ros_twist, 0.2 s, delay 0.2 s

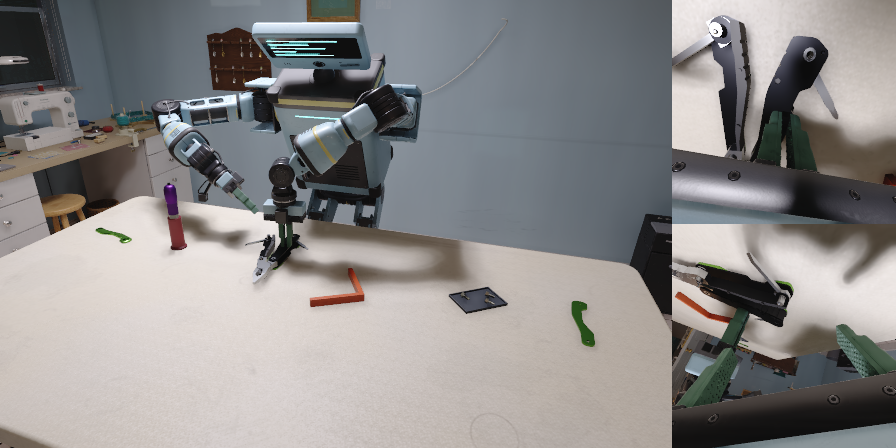R 433 -119 106, 1 77 -64, -79 -39 -47, 110. L 505 25 46, 0 0 -100, -18 98 0, 7. Base. Camera 1522 535 601, -86 -30 -40, -33 94 0

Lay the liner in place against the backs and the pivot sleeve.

right_twist: {linear: {x: 0.000, y: 0.000, z: 0.000}, angular: {x: 0.00, y: 0.00, z: 0.00}}
right_gripper: {position: 0.110}
left_twist: {linear: {x: 0.004, y: 0.002, z: 0.000}, angular: {x: 0.00, y: 0.00, z: 0.00}}
left_gripper: {position: 0.000}
cmd_vel: {linear: {x: 0.000, y: 0.000}, angular: {z: 0.00}}
